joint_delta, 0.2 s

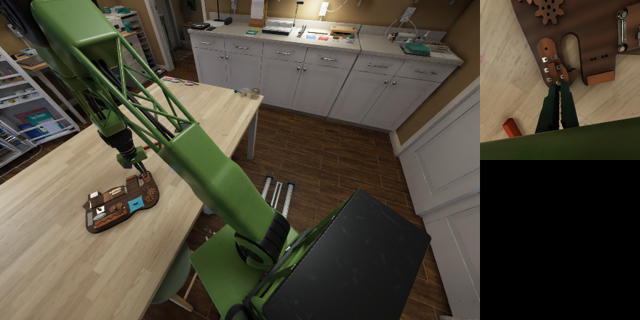R joints -18 41 119 6 28 -160, 686 214 14, -13 1 -99, 14 99 -1, 6. Torso joints 555. Base. Camera -2 145 710, 48 -41 -78, -65 -76 0

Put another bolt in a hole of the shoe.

R500500500500500500515
